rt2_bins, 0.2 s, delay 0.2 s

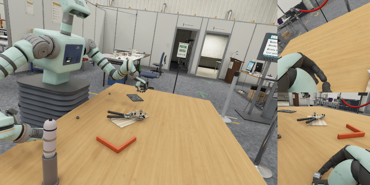R 304 -463 22, -30 57 -76, 88 47 0, 4, tips 13 27 105, 13 52 106, 5 37 56. L 584 62 126, 12 -20 -97, -86 -51 0, 0, tips 15 -32 90, 15 -47 91, 6 -37 62. Base. Camera 739 -945 449, -16 94 -30, 97 21 14

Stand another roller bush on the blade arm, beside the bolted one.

0 128 127 125 128 128 128 255 128 128 128 128 128 128 128 128 128 128 128 128 128 128 128 255 128 128 128 128 128 128 128 128 128 128 128 128
